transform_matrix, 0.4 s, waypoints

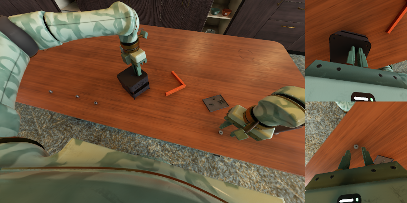R 357 -255 65, 0 0 -100, 50 87 0, 34. L 522 175 122, 1 -8 -100, -55 -83 6, 9. Base. Head 14 60. Camera 182 16 479, 48 12 -87, 24 -97 0
right matrix: -0.868 0.497 0.000 0.357 0.497 0.868 -0.001 -0.255 0.000 0.000 -1.000 0.065; gripper: 0.034
left matrix: 0.837 -0.548 0.009 0.522 -0.545 -0.835 -0.077 0.175 0.049 0.059 -0.997 0.122; gripper: 0.009
base: 0.000 0.000 0.000
head: 0.245 1.052

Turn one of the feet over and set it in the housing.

right matrix: -0.868 0.497 0.000 0.357 0.497 0.868 0.000 -0.255 0.000 0.000 -1.000 0.065
left matrix: 0.837 -0.548 0.009 0.521 -0.546 -0.835 -0.075 0.174 0.049 0.058 -0.997 0.118; gripper: 0.000
base: 0.000 0.000 -0.001
